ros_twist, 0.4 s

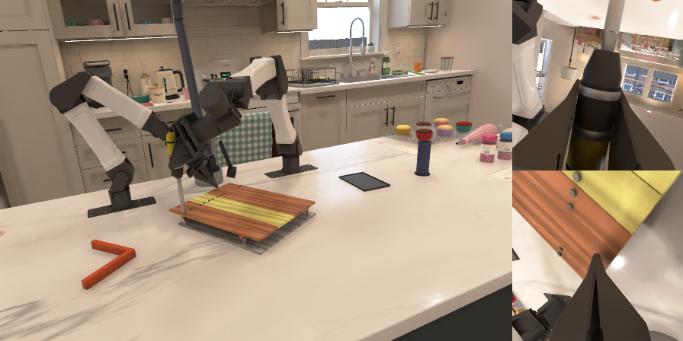R 184 -34 53, 29 59 -75, -31 -69 -66, 0. L 304 -165 174, -41 -83 -39, 90 -44 -1, 32. Camera 1169 -317 412, -88 38 -30, 41 91 -7

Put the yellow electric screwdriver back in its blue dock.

right_twist: {linear: {x: 0.000, y: 0.000, z: 0.000}, angular: {x: 0.00, y: 0.00, z: 0.00}}
right_gripper: {position: 0.000}
left_twist: {linear: {x: -0.002, y: -0.005, z: 0.016}, angular: {x: -0.04, y: -0.02, z: -0.01}}
left_gripper: {position: 0.022}
